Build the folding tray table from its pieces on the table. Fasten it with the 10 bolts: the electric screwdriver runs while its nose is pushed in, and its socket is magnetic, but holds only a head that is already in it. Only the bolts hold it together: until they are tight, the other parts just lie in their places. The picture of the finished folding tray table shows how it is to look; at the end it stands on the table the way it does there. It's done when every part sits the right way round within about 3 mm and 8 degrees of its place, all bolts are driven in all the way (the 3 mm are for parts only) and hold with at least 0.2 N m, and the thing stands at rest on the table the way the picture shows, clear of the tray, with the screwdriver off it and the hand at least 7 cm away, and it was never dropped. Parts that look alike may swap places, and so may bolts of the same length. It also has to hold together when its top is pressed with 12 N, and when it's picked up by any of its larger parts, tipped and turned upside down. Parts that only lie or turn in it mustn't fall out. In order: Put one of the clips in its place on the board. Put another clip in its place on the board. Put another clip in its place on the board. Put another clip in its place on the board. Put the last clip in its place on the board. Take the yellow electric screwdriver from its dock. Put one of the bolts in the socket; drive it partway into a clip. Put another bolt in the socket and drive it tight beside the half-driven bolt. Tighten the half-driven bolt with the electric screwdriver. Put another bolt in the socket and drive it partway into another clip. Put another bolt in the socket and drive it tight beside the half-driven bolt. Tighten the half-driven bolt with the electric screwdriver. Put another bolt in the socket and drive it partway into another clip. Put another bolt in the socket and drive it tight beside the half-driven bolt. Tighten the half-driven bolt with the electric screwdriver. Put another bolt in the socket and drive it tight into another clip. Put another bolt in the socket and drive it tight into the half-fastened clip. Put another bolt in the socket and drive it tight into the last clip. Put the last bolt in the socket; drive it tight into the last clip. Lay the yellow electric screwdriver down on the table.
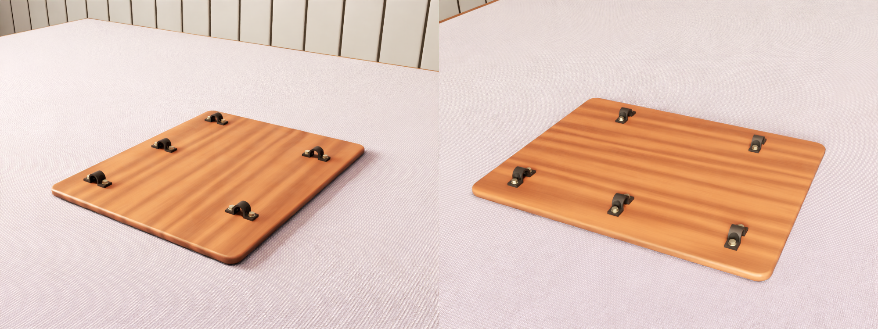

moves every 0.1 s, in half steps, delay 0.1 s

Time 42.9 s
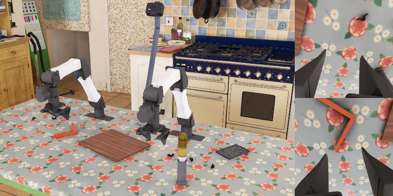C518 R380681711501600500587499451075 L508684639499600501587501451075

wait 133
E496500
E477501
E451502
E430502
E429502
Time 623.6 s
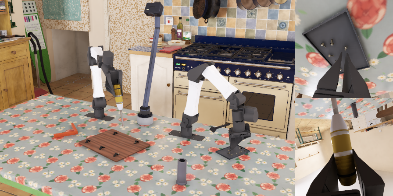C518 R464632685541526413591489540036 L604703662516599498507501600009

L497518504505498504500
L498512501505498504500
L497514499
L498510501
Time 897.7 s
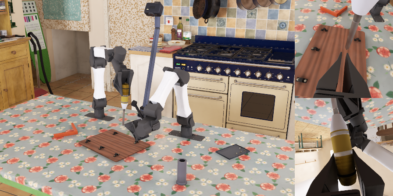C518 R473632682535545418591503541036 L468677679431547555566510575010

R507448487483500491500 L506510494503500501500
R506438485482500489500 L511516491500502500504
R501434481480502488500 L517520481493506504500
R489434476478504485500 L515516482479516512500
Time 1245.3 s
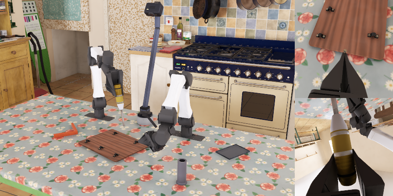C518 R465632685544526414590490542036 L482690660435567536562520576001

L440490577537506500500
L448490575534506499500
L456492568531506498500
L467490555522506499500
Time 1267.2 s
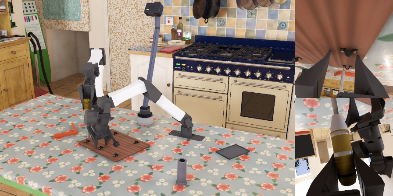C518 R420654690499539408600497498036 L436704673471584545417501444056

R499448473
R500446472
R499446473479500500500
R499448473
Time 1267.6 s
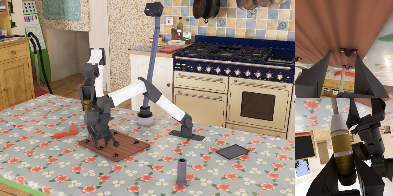C518 R420655689500540408600497498036 L436704673471584545417501444056

R499448473479500500500
R500448475
R500448475479500500500
hold
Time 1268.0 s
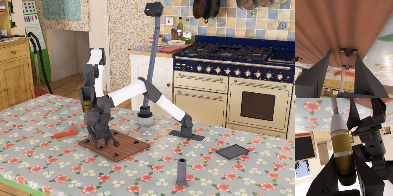C518 R421657689500542409600496498036 L436704673470584545417501444056

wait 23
R502462483484500500500
R501484493493500499500
R498516505504500500500
R503552521519500501500
R500584537532500500500
R497614552546500499500
R500630562553500500500
R500638569557500500500
R499640572558500502500
R501640571
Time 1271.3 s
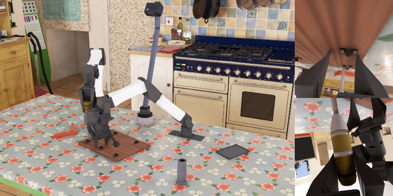C518 R421658689500543410600496498036 L436704673471584545417501444056

hold
hold
R496638571
hold
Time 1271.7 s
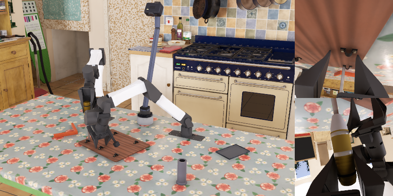C518 R421659689500543410600496498036 L436704673471584545417501444056

hold
hold
hold
R498638570
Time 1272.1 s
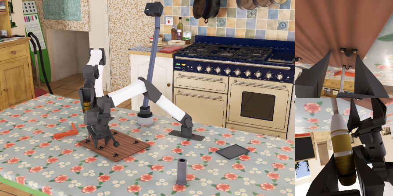C518 R421659689500543410600496498036 L436704673471584545417501444056

hold
hold
hold
hold
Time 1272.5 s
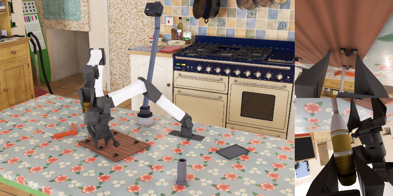C518 R421659689500543410600496498036 L436704673471584545417501444056

hold
R498638570
hold
hold
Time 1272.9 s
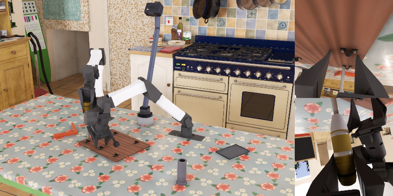C518 R421659689500543410600496498036 L436704673471584545417501444056

R496638571
hold
hold
hold
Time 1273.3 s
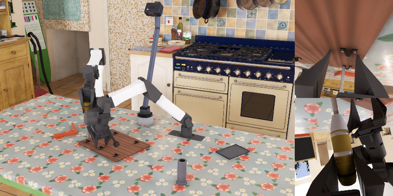C518 R421659689500543410600496498036 L436704673471584545417501444056

hold
hold
hold
hold
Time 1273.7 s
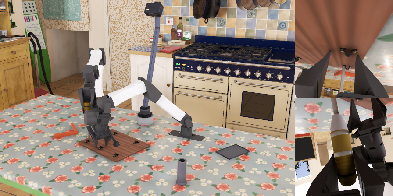C518 R421659689500543410600496498036 L436704673470584545417501444056

R498638570
hold
hold
hold
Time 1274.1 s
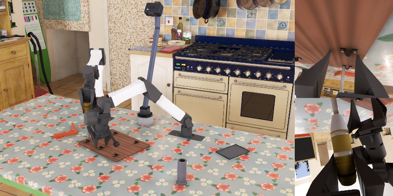C518 R421660689500543410600496498036 L436704673470584545417501444056

hold
R498638570
hold
hold
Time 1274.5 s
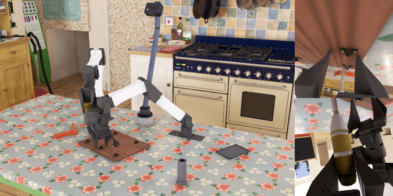C518 R421660689500543410600496499036 L436704673470584545417501444056

hold
hold
hold
hold
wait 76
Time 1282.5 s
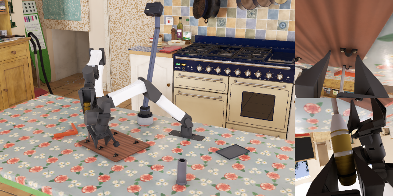C518 R421660689501543410600496499036 L436704673470584545417501444056

hold
hold
hold
hold
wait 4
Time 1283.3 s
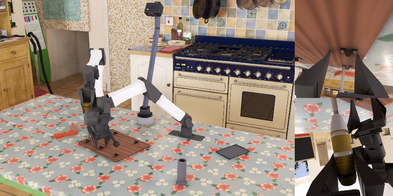C518 R421660689501543410600496499036 L436704673470584545417501444056

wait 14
R498624561551502501500
R496596541537502500500
R494556522521502500500
R497500499498502501500
R497460486482502501500
R496436477474502499500
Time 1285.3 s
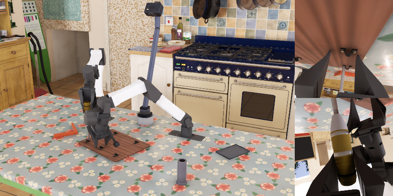C518 R421658689500541409600497499036 L436704673470584545417501444056

R499410470465500499500
R499376466456502500500
R501356465453502499500
R498350469458502499500
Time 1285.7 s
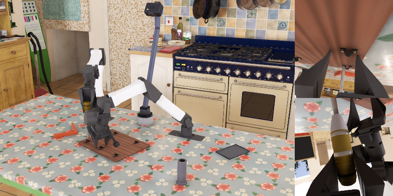C518 R420657689500540409600497499036 L436704673470584545417501444055

R498346471462500498500
R500360479469500499500
R500386488481502499500 L520546503501500486500
R496404493490502499500 L508518502502500495500
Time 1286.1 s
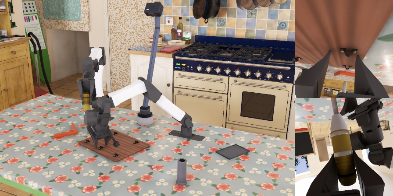C518 R420644687500537407600497499036 L435704674470584545417501444056

R487418489493504495500 L503500498499500498500
R479430487492508493500 L504498503
R459448484493514488500 L505486497498498497500
R437472485496522484500 L504468495
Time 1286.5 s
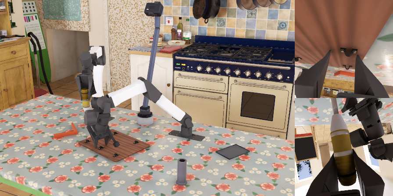C518 R416641689498547412599492493036 L436703674471584545417501444056

R421492487499528482500 L506442490498494497500
R416504490501532481500 L515420482496488497500
R415504493503532480500 L536420466495474496500
R418496498502532478500 L565432445494460490500
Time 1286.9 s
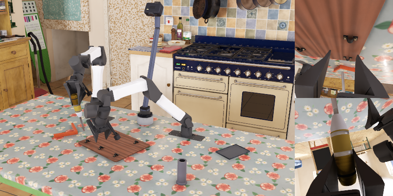C518 R403650691488558420595483474036 L437693672470585543420502440056

R420488504501534477500 L586440433495448487500
R421482510499534478500 L598446433494442485500
R423480514501534477500 L601450443494442485500
R426482519501536477500 L600454450494442485500
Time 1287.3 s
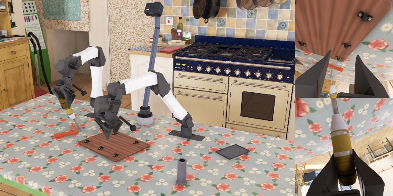C518 R386657697481572433580472447036 L456683658466590528450508414056

R428488522501536477500 L604460457495440487500
R431494528501536474500 L607464465496438489500
R431498532500538472500 L609464473496438489500
R436502536500538472500 L607464478494438490500
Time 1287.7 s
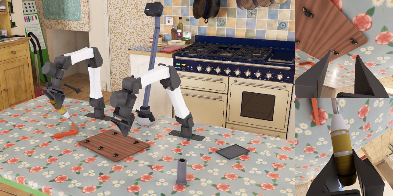C518 R374661704480581444561466429036 L474678652466593515484510402056

R442504540499538473500 L605466487495438491500
R446506542498540471500 L606472493495438491500
R450510546498542469500 L602476498493436492500
R458514547497542467500 L598484502493436492500
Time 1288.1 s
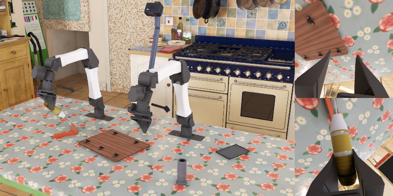C518 R363668716483588455533462413036 L494672650471596500526508404056

R464520550497542467500 L596490508494436494500
R470524553496542465500 L597494514493436495500
R477530557497544463500 L593498519493436495500
R485532559498544460500 L589502523493436495500
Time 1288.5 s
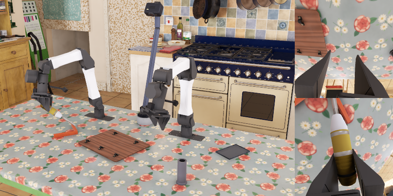C518 R355674728489592462499462407036 L513671653478597486564503423056

R488530555496544461500 L575506522494444497500
R489526554494546460500 L556506519495456498500
R491524553491546459500 L538506511495470498500
R493524552491546459500 L520504503495484498500
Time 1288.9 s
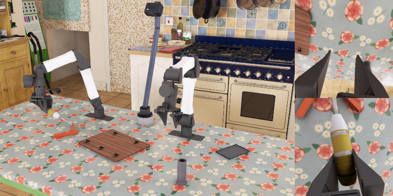C518 R350682741500594467464469412036 L526672658487597479586500448056

R496524550489548460500
R499528551486550459500
R502528549486548459500
R503528546485548460500
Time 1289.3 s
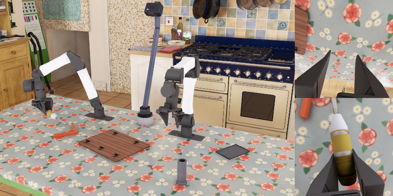C518 R347690754509593464433479429036 L527672658488597478587500451056

R504524539484544463500 L504498495496496500500
R505520529484538472500
R504514516485528481500
R507506501486518487500 L504500495
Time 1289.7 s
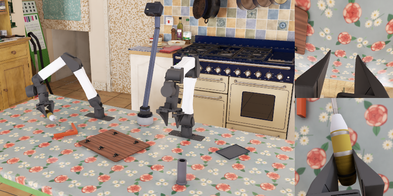C518 R346698764514590459415490449036 L527672658488597477587500451056

R506498490
hold
hold
R507486484
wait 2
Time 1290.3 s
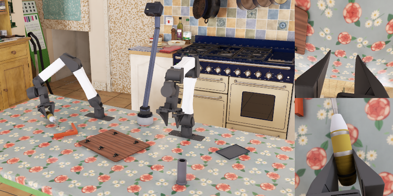C518 R346700766514590458413491452036 L527672658488597477587500451056

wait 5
R508490482486506492500
R509496479484504493500
R510502476483504491500
R509506474
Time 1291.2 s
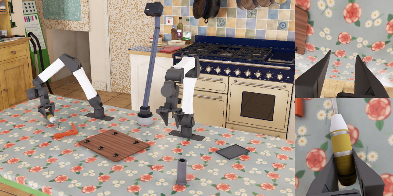C518 R346702764516589456413492452036 L527672658488597477587500451056

R508504477484504493500
R508500477
R509496479
R510494481
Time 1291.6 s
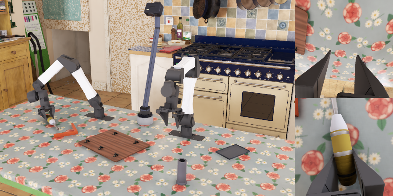C518 R346705764516588455412492452036 L527672658488597477587500451056

R510494481
R510494481
R508498482
R507504484490502494500
R507512487493502495500
R507520492495502496500
R507522492
hold
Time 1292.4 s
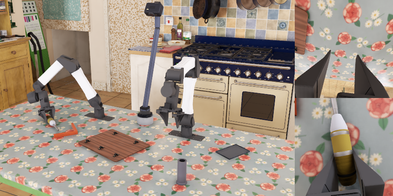C518 R346706764516588455412492453036 L527672658488597477587500451056

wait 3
R507516492
R506502494
R506492494496502497514
R505492493496500497512
hold
R504492495
hold
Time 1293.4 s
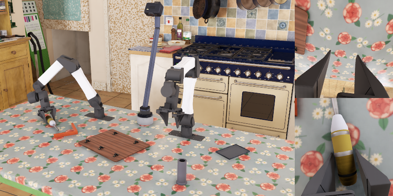C518 R347706764516588455412492453048 L527672658488597477587500451056

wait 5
R502490495
R502480495
R498466497497500502500
R495458496
R495452496497500506504
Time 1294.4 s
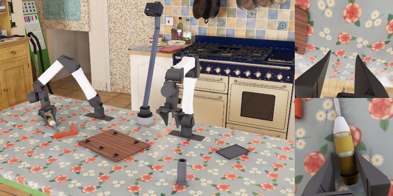C518 R347703764518587455412493453048 L527672658488597477587500451056

R495448498
R495442496498500504509
R495436496
R496432497497500504504
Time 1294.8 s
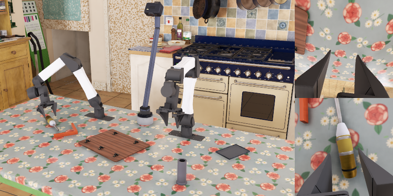C518 R347696763517587454412493453061 L527672658488597477587500451056

R498438497
R499450498
R499466498
hold
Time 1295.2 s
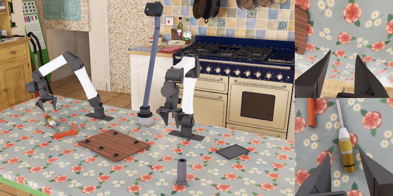C518 R347688763517587454412493453065 L527672658488597477587500451056

hold
hold
R496484497
hold
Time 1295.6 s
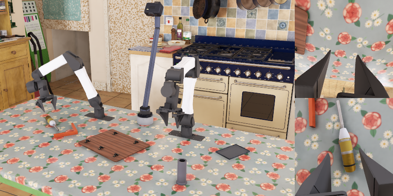C518 R347688763517587454412493453065 L527672658488597477587500451056

hold
hold
hold
hold
